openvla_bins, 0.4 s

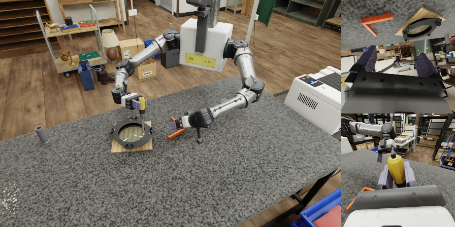R -147 -46 1097, 79 32 -52, -61 32 -72, 29. L 57 57 1091, -52 23 82, -84 6 -54, 94. Base. Camera 942, 0 -76 -65

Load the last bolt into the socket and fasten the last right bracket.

94 161 104 167 152 141 0 128 128 128 128 128 128 255 128 128 128
